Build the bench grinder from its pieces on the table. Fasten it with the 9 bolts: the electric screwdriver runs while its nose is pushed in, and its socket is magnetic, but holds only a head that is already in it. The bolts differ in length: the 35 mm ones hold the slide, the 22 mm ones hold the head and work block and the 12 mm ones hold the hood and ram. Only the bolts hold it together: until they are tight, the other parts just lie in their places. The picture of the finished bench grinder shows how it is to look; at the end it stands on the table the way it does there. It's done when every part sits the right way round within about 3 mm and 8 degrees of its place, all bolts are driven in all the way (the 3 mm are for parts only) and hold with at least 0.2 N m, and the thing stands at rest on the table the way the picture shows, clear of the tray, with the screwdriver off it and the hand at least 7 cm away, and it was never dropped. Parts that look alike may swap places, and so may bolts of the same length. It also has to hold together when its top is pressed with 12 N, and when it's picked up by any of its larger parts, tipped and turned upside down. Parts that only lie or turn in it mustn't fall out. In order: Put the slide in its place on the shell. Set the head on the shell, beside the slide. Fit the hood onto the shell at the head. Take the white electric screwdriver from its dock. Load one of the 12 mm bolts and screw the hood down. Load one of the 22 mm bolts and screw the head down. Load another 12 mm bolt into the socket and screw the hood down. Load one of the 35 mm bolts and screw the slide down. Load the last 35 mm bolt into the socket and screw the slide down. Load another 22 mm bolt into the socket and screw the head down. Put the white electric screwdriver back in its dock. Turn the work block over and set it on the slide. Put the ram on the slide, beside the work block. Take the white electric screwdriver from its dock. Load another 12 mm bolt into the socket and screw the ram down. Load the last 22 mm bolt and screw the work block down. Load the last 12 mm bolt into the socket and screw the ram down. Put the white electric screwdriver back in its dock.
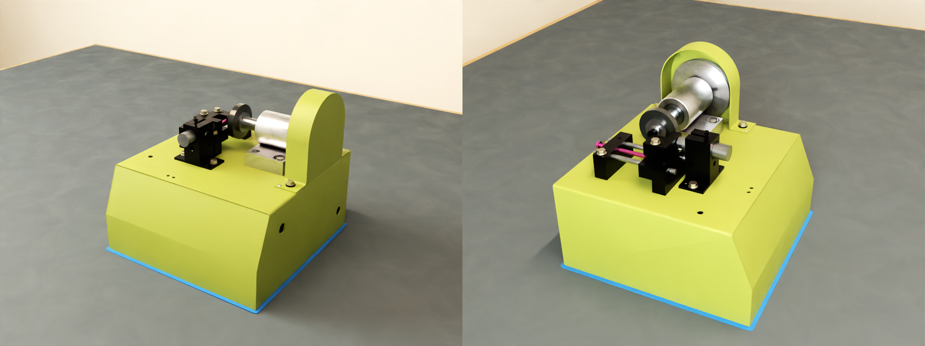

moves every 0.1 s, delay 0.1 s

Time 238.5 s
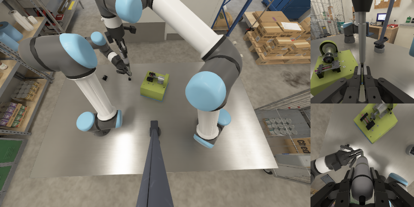C567 R454611380500600500544500410034 L451659382570523433431501428003

R500499499500556500500
R500499500500556500500
R500500500500556500500
R500500500500543500500
R499499500500498500500
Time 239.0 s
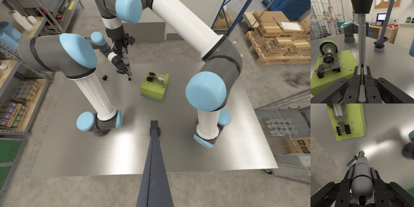C567 R454611379500600500446500416034 L451659382570523433431501428003

R499499501500460500500
R500499501500445501500
R500499501500444501500
R500499500500445500500
R500500500500458500500
